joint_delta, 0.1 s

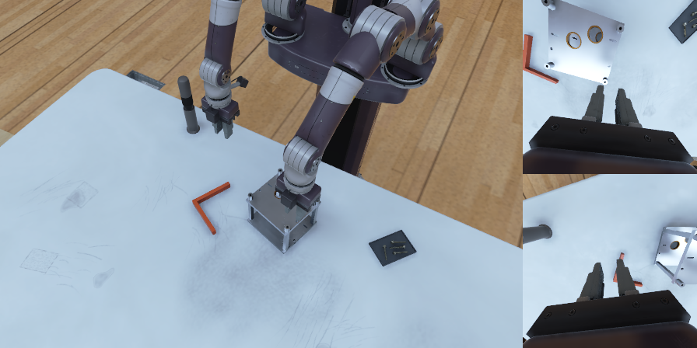R joints 4 10 52 96 0 22 -1, 381 -210 960, -1 0 -100, 7 100 0, 26. L joints -10 39 27 68 0 46 0, 533 103 987, 0 -1 -100, 17 99 -1, 24. Torso joints 797. Base. Camera 1017 290 1863, -50 -29 -81, -50 87 0

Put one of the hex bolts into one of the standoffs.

R500500500500499500501500 L528465532547490449517500
